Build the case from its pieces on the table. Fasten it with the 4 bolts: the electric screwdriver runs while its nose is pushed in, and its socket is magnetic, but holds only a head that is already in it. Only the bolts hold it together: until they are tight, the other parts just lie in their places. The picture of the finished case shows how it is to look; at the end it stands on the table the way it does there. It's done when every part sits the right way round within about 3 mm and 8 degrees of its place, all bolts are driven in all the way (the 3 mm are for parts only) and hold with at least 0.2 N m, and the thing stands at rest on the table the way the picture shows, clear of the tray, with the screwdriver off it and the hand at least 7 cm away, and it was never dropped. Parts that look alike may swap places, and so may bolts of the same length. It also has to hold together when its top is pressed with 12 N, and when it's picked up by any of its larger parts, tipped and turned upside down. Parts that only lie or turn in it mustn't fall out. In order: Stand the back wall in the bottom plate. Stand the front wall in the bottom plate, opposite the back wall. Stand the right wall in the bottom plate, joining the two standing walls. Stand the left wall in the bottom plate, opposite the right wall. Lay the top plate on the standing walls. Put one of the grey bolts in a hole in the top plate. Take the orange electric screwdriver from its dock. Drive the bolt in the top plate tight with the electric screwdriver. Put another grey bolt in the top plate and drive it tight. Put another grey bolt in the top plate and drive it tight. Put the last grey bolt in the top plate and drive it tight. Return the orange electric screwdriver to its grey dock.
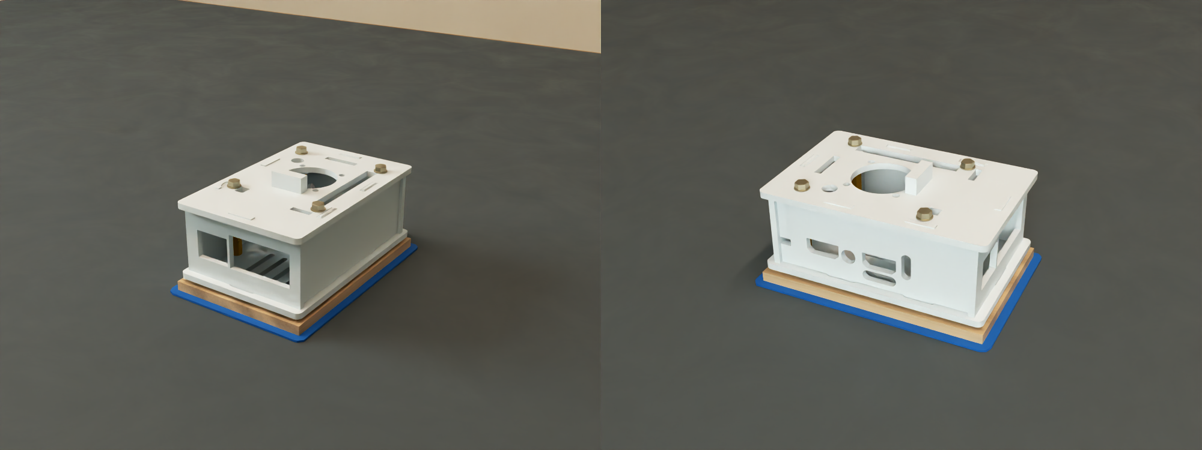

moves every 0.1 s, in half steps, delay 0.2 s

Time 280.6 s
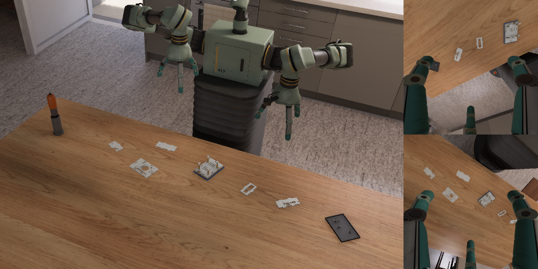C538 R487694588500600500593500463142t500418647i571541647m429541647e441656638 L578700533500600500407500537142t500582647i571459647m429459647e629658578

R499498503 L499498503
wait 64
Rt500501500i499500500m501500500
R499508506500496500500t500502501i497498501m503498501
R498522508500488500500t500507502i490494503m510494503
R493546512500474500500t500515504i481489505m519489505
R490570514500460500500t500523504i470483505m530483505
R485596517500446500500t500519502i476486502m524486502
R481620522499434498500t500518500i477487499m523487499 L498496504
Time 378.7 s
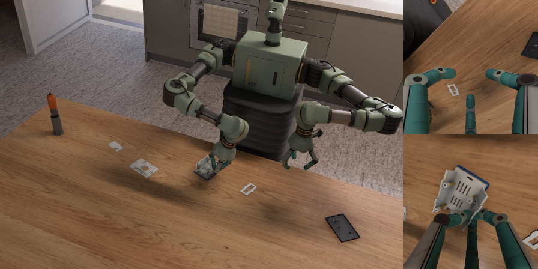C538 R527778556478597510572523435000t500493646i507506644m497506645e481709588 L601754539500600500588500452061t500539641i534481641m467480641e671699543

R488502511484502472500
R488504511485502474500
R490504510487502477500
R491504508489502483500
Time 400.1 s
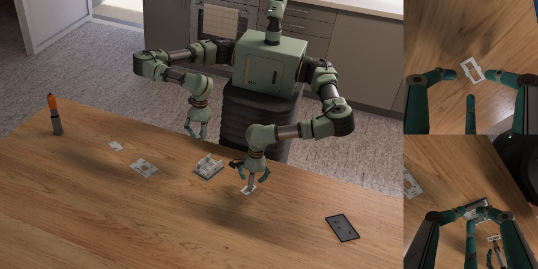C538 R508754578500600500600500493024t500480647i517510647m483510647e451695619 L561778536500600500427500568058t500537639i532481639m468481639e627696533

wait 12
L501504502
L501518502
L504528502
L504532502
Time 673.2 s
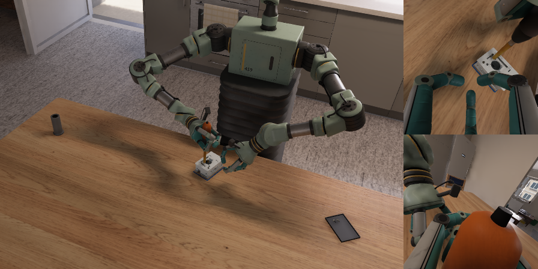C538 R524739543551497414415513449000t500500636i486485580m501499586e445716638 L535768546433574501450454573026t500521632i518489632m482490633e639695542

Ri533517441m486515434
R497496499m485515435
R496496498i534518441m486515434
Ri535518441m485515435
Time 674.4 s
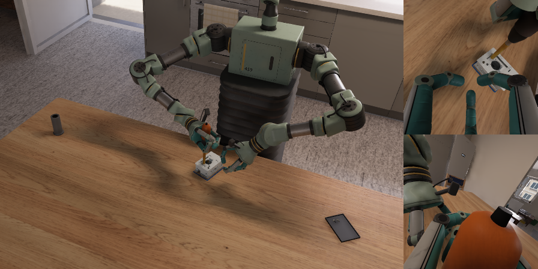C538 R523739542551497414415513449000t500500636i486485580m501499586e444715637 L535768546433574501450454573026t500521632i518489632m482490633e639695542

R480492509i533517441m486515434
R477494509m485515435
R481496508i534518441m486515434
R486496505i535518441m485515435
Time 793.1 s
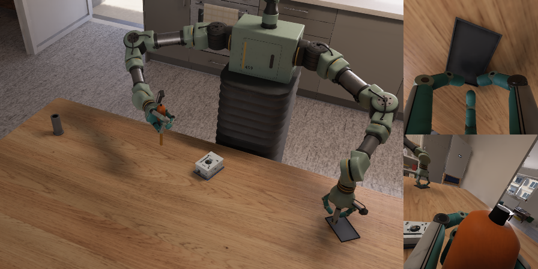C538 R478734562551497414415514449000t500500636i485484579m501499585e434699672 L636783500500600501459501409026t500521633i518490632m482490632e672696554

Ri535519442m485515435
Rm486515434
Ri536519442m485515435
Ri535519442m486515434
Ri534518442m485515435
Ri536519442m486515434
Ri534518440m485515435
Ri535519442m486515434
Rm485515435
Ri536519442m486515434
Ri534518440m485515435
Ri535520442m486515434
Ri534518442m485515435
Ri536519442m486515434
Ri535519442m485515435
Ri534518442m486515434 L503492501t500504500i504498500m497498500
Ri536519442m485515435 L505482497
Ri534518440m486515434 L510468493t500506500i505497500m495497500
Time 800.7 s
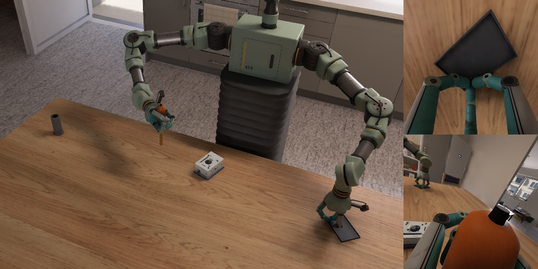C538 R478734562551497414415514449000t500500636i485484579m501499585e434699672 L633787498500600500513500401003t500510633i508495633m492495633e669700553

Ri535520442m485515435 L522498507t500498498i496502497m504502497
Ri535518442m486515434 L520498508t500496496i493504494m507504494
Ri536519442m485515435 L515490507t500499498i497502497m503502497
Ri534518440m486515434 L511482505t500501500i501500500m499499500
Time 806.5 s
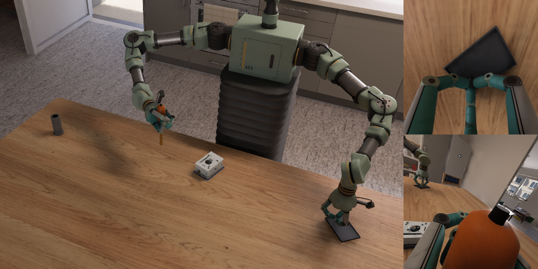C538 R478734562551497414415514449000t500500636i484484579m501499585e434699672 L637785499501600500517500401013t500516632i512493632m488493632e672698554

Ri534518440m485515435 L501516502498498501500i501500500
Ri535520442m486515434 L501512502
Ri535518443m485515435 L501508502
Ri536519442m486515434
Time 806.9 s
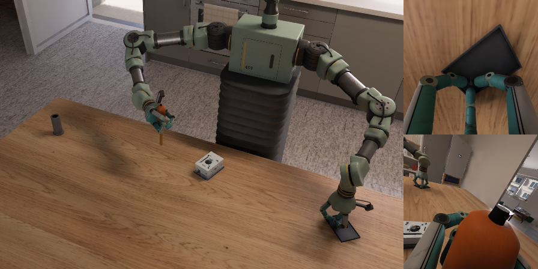C538 R478734562551497414415514449000t500500636i484484579m501499585e434699672 L637788499500600500517500402015t500516633i514492633m487492633e671700554

Rm485515435 L501502502500500500500m499500500
Ri535519442m486515434
Ri535518442m485515435
Ri536519442m486515434
Ri534518440m485515435
Rm486515434 Lt500495500i496502500m503502501
Ri535520442m485515435
Ri535518443m486515434 Li496502500
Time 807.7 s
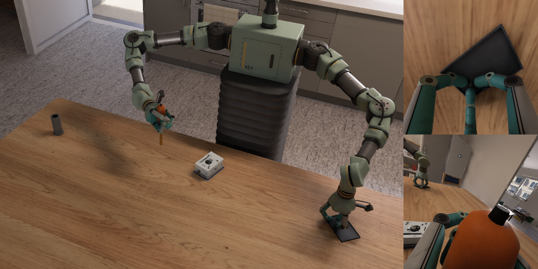C538 R478734562551497414415514449000t500500636i484484579m501499585e434699672 L637788499500600500518500402015t500516632i514492632m487492632e671700554

Ri536519442m485515435 Lt500500499i499501499m501501499
Ri534518440m486515434 Lt500498499i496502498m504503498
Ri535520442m485515435 Lt500496498i494504496m506504496
Ri535519443m486515434 Lt500495498m506504496
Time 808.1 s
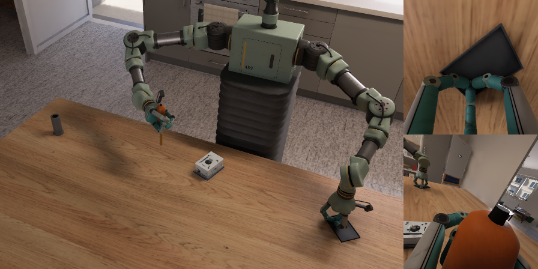C538 R478734562551497414415514449000t500500636i484484579m501499585e434699672 L637788499500600500518500402006t500511632i510494632m490494632e671700554

Ri536519442m485515435 Li495503497
Rm486515434 L504494502m505503497
Ri535519442m485515435 L504490502
Ri535518442m486515434 L503482501
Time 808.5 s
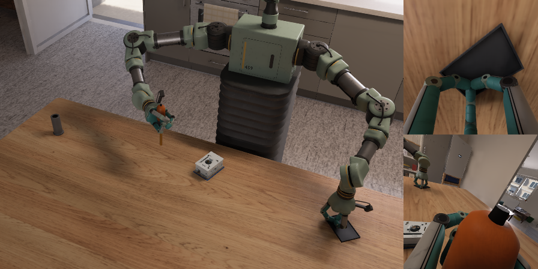C538 R478734562551497414415514449000t500500636i484484579m501499585e434699672 L637788499500600500518500402001t500509631i507496631m493496630e671700554

Ri536519442m485515435 L500476500
Rm486515434 L499474503
Ri534518440m485515435 L499476503
Ri535520442m486515434 L499480503
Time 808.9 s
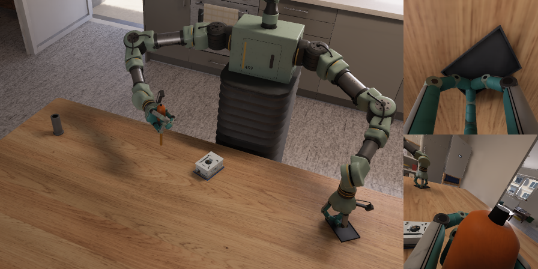C538 R478734562551497414415514449000t500500636i484484579m501499585e434699672 L637786499500600500518500402001t500509631i507496631m493496631e672699554

Ri535518442m485515435
Ri536519442m486515434
Ri534518440m485515435
Ri535520442m486515434
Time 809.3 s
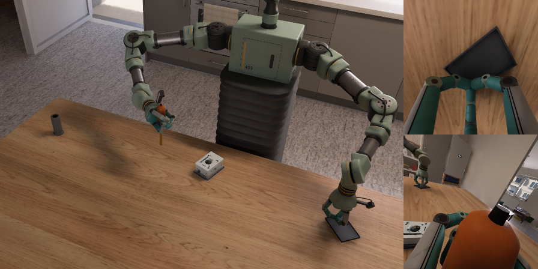C538 R478734562551497414415514449000t500500636i484484579m501499585e434699672 L637784499500600500518500402001t500509631i507496631m493496631e672698554

Rm485515435
Ri535519443m486515434
Ri536519443m485515435
Ri534518440m486515434 L499496503
Ri535520442m485515435 L496484505
Ri535519443m486515434 L491470508
Ri536519442m485515435 L482448512
Rm486515434 L472432519i495502497
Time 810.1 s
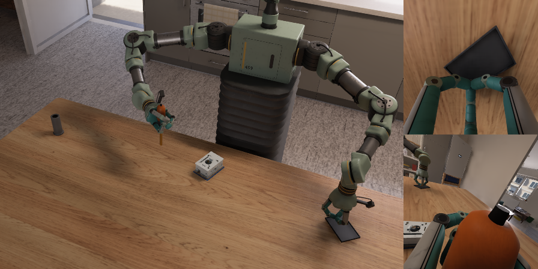C538 R478734562551497414415514449000t500500636i484484579m501499585e434699672 L637782499500600500518500402001t500509631i507496631m493496631e673697554

Ri535519442m485515435 L456422525500502500500
Ri535518442m486515434 L442424532e492458491
Ri536519442m485515435 L423436540501504502500i495502496
Rm486515434 L406450547501506502500
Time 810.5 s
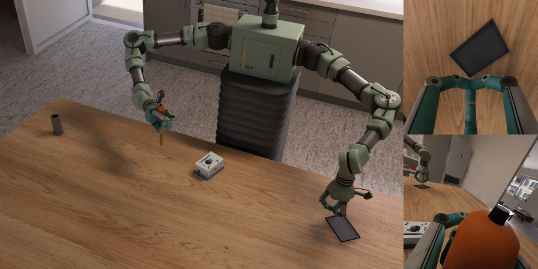C538 R478734562551497414415514449000t500500636i484484579m501499585e434699672 L631772502500600500517500401001t500509631i507496631m493496631e674692555

Ri534518440m485515435 L392468555501508502500
Ri535520442m486515434 L383482559501508502500
Ri535518442m485515435 L378492562502508503500
Ri536519442m486515434 L375496561502508503500
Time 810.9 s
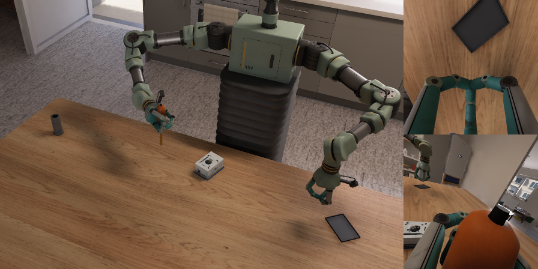C538 R478734562551497414415514449000t500500636i484484579m501499585e434699672 L618766508500600500514500401001t500509631i507496631m493496631e671689553

Ri534518440m485515435 L373496563502508503500
Ri535520442m486515434 L373494565502508503500
Rm485515435 L371494566502508503500
Ri535519443m486515434 L370496565501508502500
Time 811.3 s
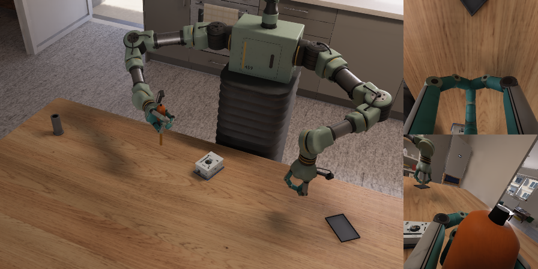C538 R478734562551497414415514449000t500500636i484484579m501499585e434699672 L597766518498600501510501400001t500509631i507496631m493496631e660690547

Ri536519443m485515435 L370498565501510502500
Ri534518440m486515434 L372500564501510502500
Ri535520443m485515435 L372500564502510503500
Ri535519443m486515434 L372502561502508503500i494501496e383508485
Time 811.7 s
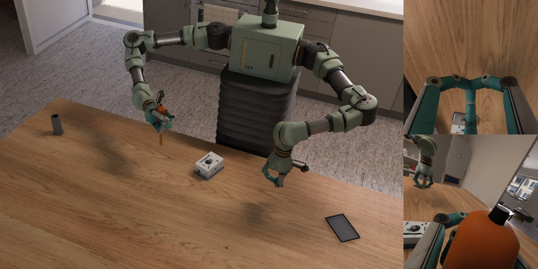C538 R478734562551497414415514449000t500500636i484484579m501499585e434699672 L577766528498600502505502400001t500509631i507496631m493496631e645691543

Ri536519442m485515435 L372500561501508504500
Rm486515434 L373498563501508504500
Ri535519442m485515435 L376496563499508503500
Ri535518442m486515434 L377492565499508503500
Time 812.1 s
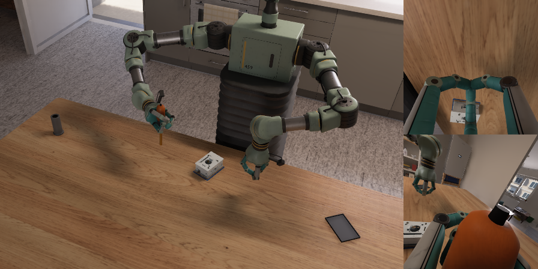C538 R478734562551497414415514449000t500500636i484484579m501499585e434698672 L557766537497600503501503400001t500509631i507496631m493496631e628692541

Ri536519442m485515435 L377494565499508503500
Rm486515434 L374496564501508504500
Ri534518440m485515435 L376500563502508503500
Ri535520442m486515434 L379504561502508503500
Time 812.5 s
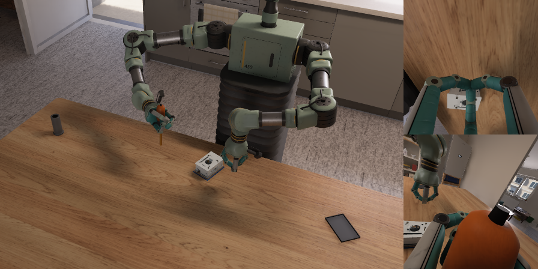C538 R478734562551497414415514449000t500500636i484484579m501499585e434698672 L538766546496600503496503400001t500509631i507496631m493496631e610693543

Ri535518442m485515435 L390510558501508502500
Ri536519442m486515434 L402516552499506503500m505502496
Ri534518440m485515435 L423520543
Ri535520442m486515434 L444522531
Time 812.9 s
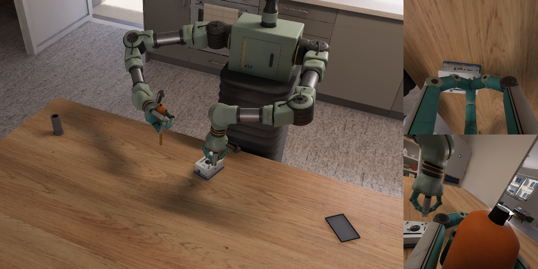C538 R478734562551497414415514449000t500500636i484484579m501499585e434698672 L520767555495600504492504400001t500509631i507496631m493496631e593696548

Rm485515435 L464520522
Ri535519443m486515434 L479516515
Ri536519443m485515435
Ri534518440m486515434
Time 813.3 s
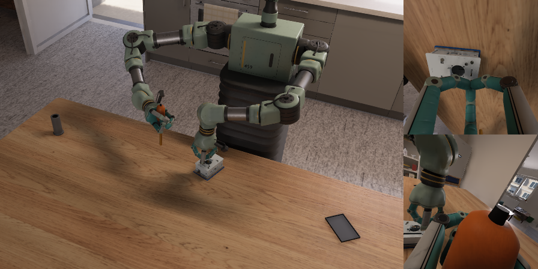C538 R478734562551497414415514449000t500500636i484484579m501499585e434698672 L512771559495600504492504400001t500509631i507496631m493496631e585698552

Ri535520443m485515435
Ri535519443m486515434 Lt500498499
Ri536519442m485515435
Ri536519443m486515434
Ri535519442m485515435
Ri535518442m486515434
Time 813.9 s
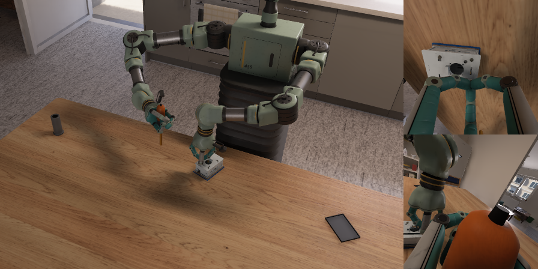C538 R478734562551497414415514449000t500500636i484484579m501499585e434698672 L512772560494600504492503400001t500509631i507496631m493496631e584699552

Ri536519442m485515435
Rm486515434
Ri534518440m485515435 L503504501
Ri535520442m486515434 L503512501
Ri535518442m485515435 L503518501
Ri536519442m486515434 L501518502
Ri534518440m485515435 L501516502
Ri535520443m486515434 L504514502
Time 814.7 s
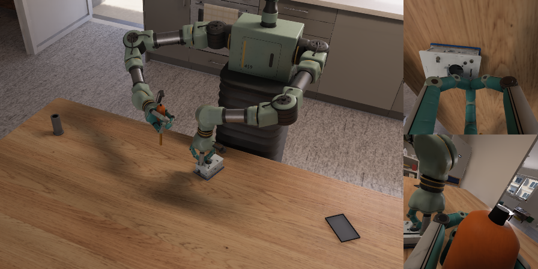C538 R478734562551497414415514449000t500500636i484484579m501499585e434698672 L511774559494600504492504400001t500509631i507496631m493496631e584701552

Rm485515435
Ri535519443m486515434 L504504502
Ri536519443m485515435
Ri534518440m486515434
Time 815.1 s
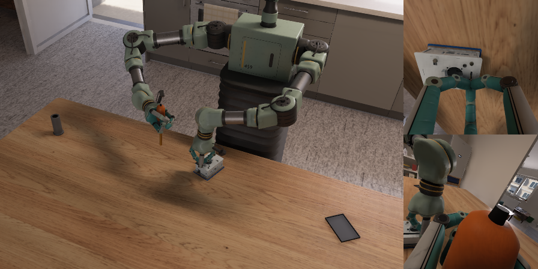C538 R478734562551497414415514449000t500500636i484484579m501499585e434698672 L512776560494600504492503400001t500509631i507496631m493496631e584702553

Ri535520443m485515435
Ri535519443m486515434
Ri536519442m485515435
Ri536519443m486515434 Li496501497m504502497
Ri535519442m485515435 Lt500499500i499500500m501500500
Ri535518442m486515434 Lt500501500i501499500m499499500
Ri536519442m485515435 Lt500503500i502499500m498499500
Rm486515434 Lt500504500i503498500m497498500
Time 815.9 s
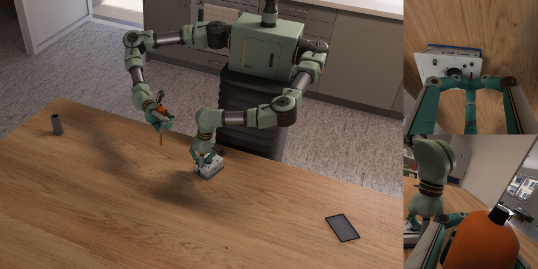C538 R478734562551497414415514449000t500500636i484484579m501499585e434698672 L511776560494600504492503400001t500509631i507496631m493495631e584702553

Ri534518440m485515435 Li504498501m497498501
Ri535520442m486515434 Lt500503501m497499501
Ri535518442m485515435 Lm498499501
Ri536519442m486515434 L503494501i502499501
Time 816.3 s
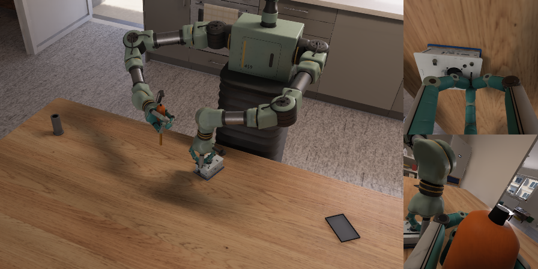C538 R478734562551497414415514449000t500500636i484484579m501499585e434698672 L511776560494600504492503400007t500512631i510494631m490494631e584702553

Ri534518440m485515435 L503480501
Ri535520443m486515434 L504470502t500506501i506497501m494497501
Rm485515435 L504470502t500507501m493496501
Ri535519443m486515434 L504478502i505497500
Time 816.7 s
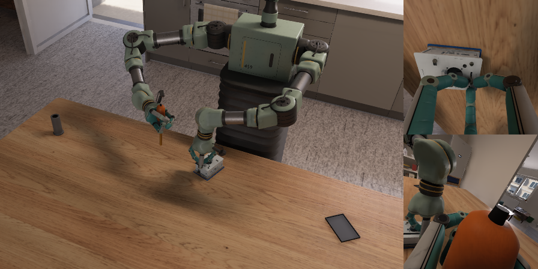C538 R478734562551497414415514449000t500500636i484484579m501499585e434698672 L511775559494600504492503400012t500514632i512493632m488493632e584701552

Ri536519443m485515435 L503486501
Ri534518440m486515434
Ri535520443m485515435
Ri535519443m486515434
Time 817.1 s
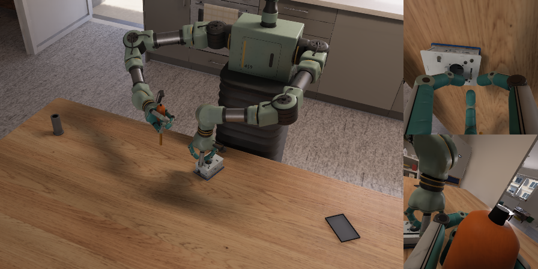C538 R478734562551497414415514449000t500500636i484484579m501499585e434698672 L512772560494600504492503400025t500521633i518490633m482489633e584699552

Ri536519442m485515435
Ri536519443m486515434
Ri535519442m485516435
Ri535518442m486515434
Ri536519442m485516435
Rm486515434
Ri534518440m485516435
Ri535519442m486515434
Ri535518442m485516435
Ri536519442m486515434
Ri534518440m485516435
Rm486515434
Ri535520443m485516435
Ri535518442m486515434
Ri536519442m485516435
Ri534518440m486515434
Rm485515435
Ri535520443m486515434
Ri535518442m485515435
Ri536519442m486515434
Ri534518440m485515435
Ri535520443m486515434
Rm485515435
Ri535519443m486515434
Ri536519442m485515435
Ri534518440m486515434
Ri535520443m485515435
Rm486515434
Ri535519443m485515435 L509492503
Ri536519442m486515434 L518484505
Ri534518440m485515435 L531472506498504501500
Ri535520443m486515434 L544462508499512506500
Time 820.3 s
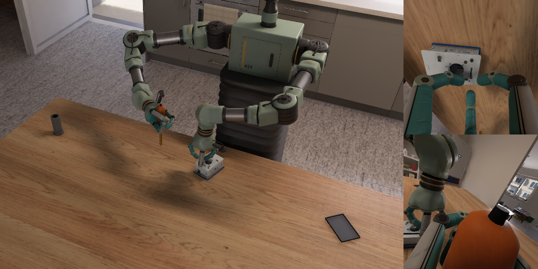C538 R478734562551497414415514449000t500500636i484484579m501499585e434698672 L512771560494600504492503400026t500521633i518489633m481489633e585699552

Ri535519443m485515435 L552462508496528512500
Rm486515434 L552470508494552523500
R512496497i536519443m485515435 L546482507488572532500
R523496491i534518440m486515434 L543490507484584537500
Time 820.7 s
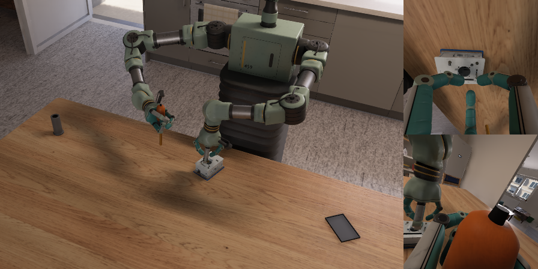C538 R478734562551497414415514449000t500500636i484484579m501499585e434698672 L518767561490599503480501402026t500521633i518489633m481489633e593696547

R545498481i535520443m485515435 L541494506478590542500
R567498474i535519443m486515434 L542498508473592542500
R591498462m485515435 L539498507469590543500
R608500453i536519443m486515434 L540498509463588542500
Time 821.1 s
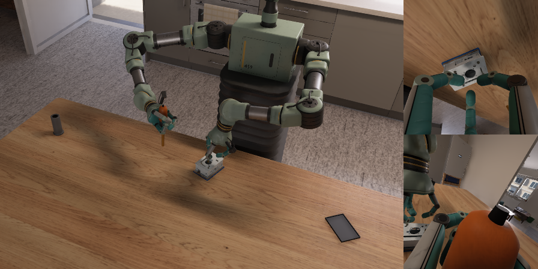C538 R482734560551497414415514449000t500500636i484484579m501499585e435700669 L524766561471596502441484421026t500521633i518489633m481489633e609697543

R618500446i534518440m485515435e522562426 L537498508459586543500
R623500442i535520443m486515434 L540498509453586542500
R620500445i535519443m485516435e533564417 L538498510451580541500
R613500449m486515434 L538498510449574539500
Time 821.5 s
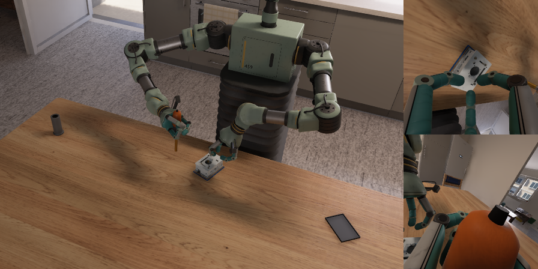C538 R499734552551497414415514449000t500500636i484484579m501499585e437709660 L529766562451587502419456460026t500521633i518489633m481489633e624700542

R593502458i537519443m485516435 L533500509453562534500
R572506470i534518441m486515434 L526504506462546526500
R548508482i535520443m485516435 L518508505475530517500
R529512492i535519443m486515434 L509512503485516510500
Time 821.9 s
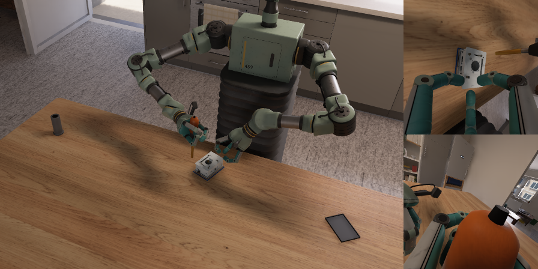C538 R513735545552497414415514449000t500500636i484484579m501499585e441715651 L533766563438578501422438499026t500521633i518489633m481489633e634702543

Rm485516435 L504510502493508505500
R506506501i537519443m486515434
Ri534518441m485516435
Ri535520443m486515434
